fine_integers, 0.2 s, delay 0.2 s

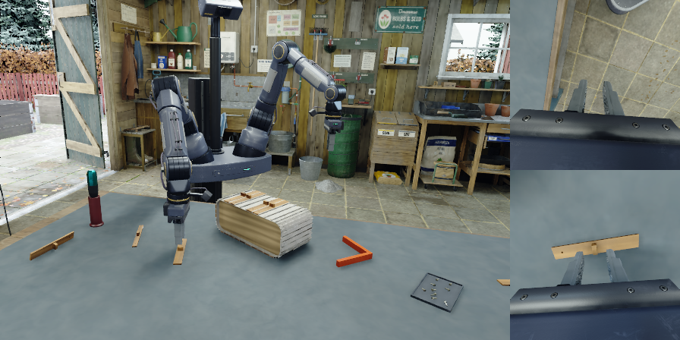R 547 -403 50, 0 0 -100, 85 -52 0, 34. L 452 299 253, 0 0 -100, -85 53 0, 24. Base. Camera 1524 -759 567, -81 52 -28, 53 85 3
54728,-40324,4980,-27411,-15313,3,3379,45208,29892,25347,15243,-27426,-46,2379,0,0,0

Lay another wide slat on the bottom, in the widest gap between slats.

54720,-40210,2532,-26872,-16299,-70,3379,45228,29868,25340,15260,-27441,-84,2379,-12,-28,6
